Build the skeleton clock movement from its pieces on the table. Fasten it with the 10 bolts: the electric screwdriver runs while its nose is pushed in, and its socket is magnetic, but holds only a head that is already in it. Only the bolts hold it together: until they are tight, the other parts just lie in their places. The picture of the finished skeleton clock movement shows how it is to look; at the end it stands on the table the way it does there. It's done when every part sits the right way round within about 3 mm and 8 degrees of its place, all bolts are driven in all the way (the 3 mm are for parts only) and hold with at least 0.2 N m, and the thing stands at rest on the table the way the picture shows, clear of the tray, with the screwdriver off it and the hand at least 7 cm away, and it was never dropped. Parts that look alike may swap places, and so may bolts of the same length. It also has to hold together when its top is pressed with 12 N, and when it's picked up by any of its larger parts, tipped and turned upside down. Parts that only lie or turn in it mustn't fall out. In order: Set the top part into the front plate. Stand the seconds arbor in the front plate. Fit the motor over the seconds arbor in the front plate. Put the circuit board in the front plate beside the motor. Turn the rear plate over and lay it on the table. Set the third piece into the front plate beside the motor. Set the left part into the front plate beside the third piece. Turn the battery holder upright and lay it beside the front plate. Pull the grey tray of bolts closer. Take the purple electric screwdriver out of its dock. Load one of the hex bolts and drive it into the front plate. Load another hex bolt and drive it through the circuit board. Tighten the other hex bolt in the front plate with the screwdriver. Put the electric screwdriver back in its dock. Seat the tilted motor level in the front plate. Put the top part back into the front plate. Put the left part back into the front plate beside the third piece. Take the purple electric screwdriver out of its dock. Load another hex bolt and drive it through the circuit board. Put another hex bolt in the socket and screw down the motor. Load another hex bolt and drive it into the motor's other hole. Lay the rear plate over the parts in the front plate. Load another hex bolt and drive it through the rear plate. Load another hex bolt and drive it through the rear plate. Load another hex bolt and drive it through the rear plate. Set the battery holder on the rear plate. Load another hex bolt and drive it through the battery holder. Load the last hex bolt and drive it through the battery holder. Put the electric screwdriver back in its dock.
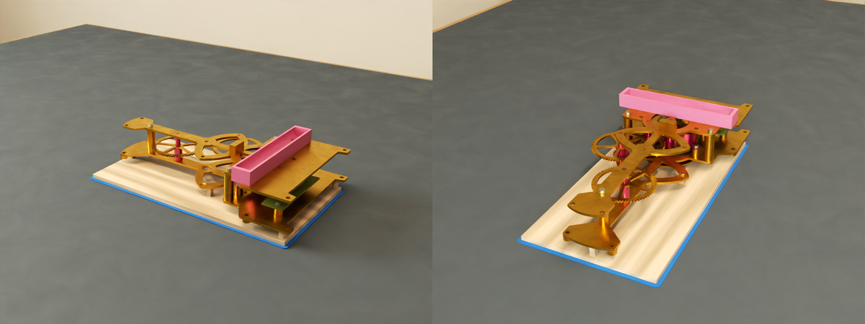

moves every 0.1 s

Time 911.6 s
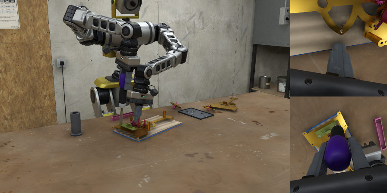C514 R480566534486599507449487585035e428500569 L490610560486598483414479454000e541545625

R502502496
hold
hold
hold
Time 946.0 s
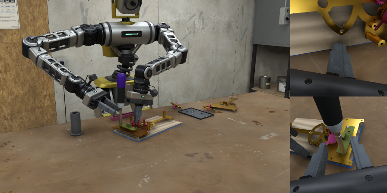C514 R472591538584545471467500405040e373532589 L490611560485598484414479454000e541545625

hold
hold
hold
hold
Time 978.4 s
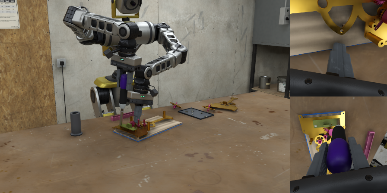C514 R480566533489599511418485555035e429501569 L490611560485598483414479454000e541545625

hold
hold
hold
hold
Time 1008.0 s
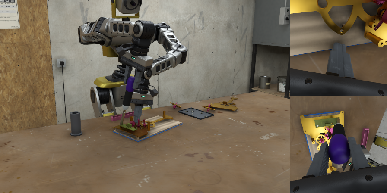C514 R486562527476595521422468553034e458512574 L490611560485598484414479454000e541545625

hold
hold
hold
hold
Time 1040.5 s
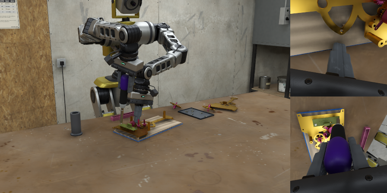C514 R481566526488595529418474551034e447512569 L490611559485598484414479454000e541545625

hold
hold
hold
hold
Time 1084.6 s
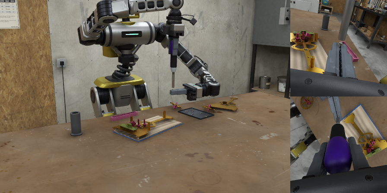C514 R530540581497600502531503405034e460494580 L529583582405500468468500595002e574571671

R500499501500512500500 L500503500
R500499501500520500500 L500505500
R500499501499525500500 L500505500
R500499501499527500500e498493502 L500505499
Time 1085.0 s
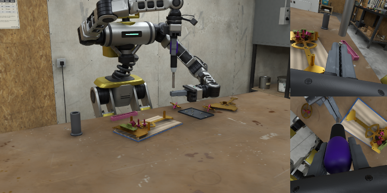C514 R530540582497600502501502400034e460493580 L529585582405500468468500595002e573571670

R500500502499528500500 L500505499
R500500502500529500500 L500505499
R500500502500529500500 L500506500
R500500501499529500500 L500505500
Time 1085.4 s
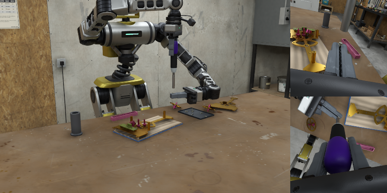C514 R530540582498600502458501409034e459491581 L529587582405500468468500595002e572572670

R500500501499529500500 L499504500
R500500502499529500500 L499503500
R500500502500528500500
R500500502500526500500 L500502500
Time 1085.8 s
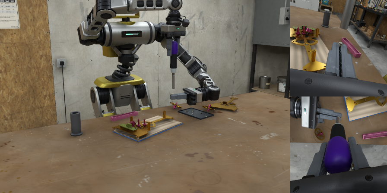C514 R530541583499600502428501431034e458489581 L529588582405500468468500595002e572572669

R500500501499523500500 L500502500
R500503500499517500500 L500503500
R500510500500509500500e500500501 L500503500
R500512500
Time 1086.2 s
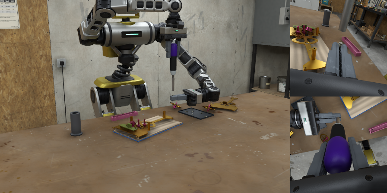C514 R530544583499600502412500452034e458488582 L529589582405500468468500595002e571572669

R500507500
hold
R500499500 L500500500
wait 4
L500500500500500500508
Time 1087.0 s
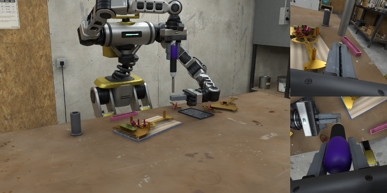C514 R530545583499600502412500452034e458489582 L529589582405500468468500595002e571573669

hold
hold
hold
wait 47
R500500500
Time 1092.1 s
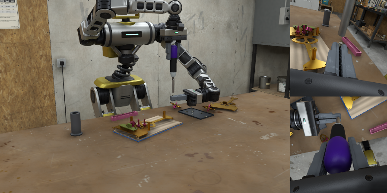C514 R530545583499600502412500452034e458489582 L529589582405500468468500595002e571573669

R499502501
R498505502
R498505501
R499504501
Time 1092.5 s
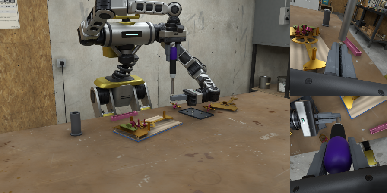C514 R530547584499600502412500452034e458489581 L529589582405500468468500595002e571573669

R499505500
R499507500
R499507499
R500507499
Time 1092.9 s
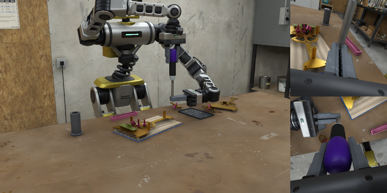C514 R530549584500600502412501452034e458490580 L529590582405501468468500595003e571573669

R501505500
R501504501
R500503502
R498503501
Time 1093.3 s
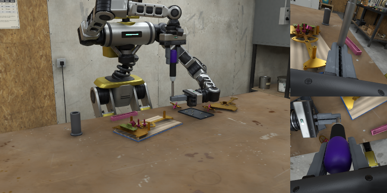C514 R530550584499600502412500452034e458491581 L529590582405501468468500595002e571573669

R497502500
R497503499
R498503498
R499503498
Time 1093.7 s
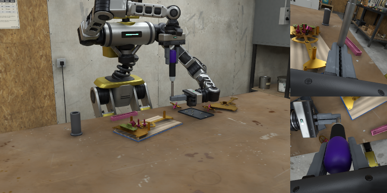C514 R529550584500600502413501452034e457491580 L528590582405501468468500595002e571573669

R501503498
R502503499499501501500
R501503501
R499501501
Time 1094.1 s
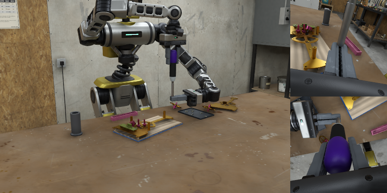C514 R530550583499600503412501452034e458491580 L529590582405501468468500595003e571573669

R499497501
R499494501
R500496501 L500499500
hold
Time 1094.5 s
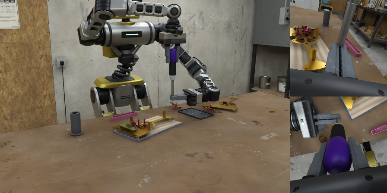C514 R530549584500600502412500452034e458490581 L528589581405500468468500595002e571573669

R500498500
hold
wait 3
L500502500500500500518
hold
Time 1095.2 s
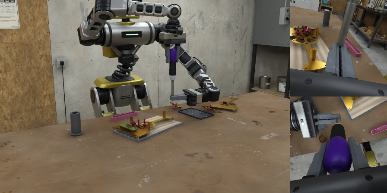C514 R530549584499600502412500452034e458490581 L529589581405500468468500595004e571573669

hold
hold
hold
hold
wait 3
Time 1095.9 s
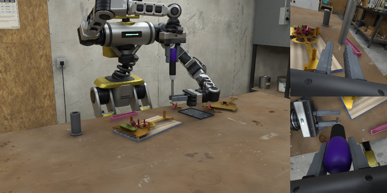C514 R530548584499600502412500452034e458490581 L529590581405500468468500595020e571573669

hold
hold
hold
hold
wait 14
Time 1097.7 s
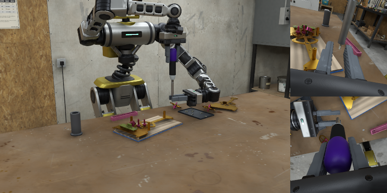C514 R530548584499600502412500452034e458490581 L529590581405500468468500595020e571573669

hold
hold
hold
hold
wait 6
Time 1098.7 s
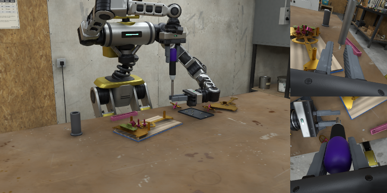C514 R530548584499600502412500452034e458490581 L529590581405500468468500595020e571573669

hold
hold
hold
hold
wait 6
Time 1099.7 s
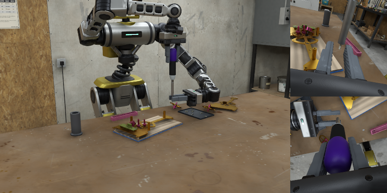C514 R530548584499600502412500452034e458490581 L529590581405500468468500595020e571573669

hold
hold
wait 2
R497495497 L499499500501500499500
R490486492 L496497499501499497500
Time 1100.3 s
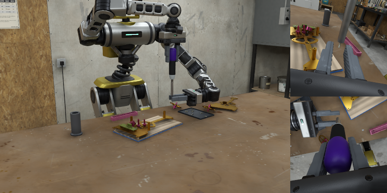C514 R529547583499600502412500452034e457490581 L528589581405501467467500595020e571573669

R480484484 L487495494500499495500
R469494475 L471495488501499493500
R462505468 L459494482501498493500
R459509466 L455494481501498493500
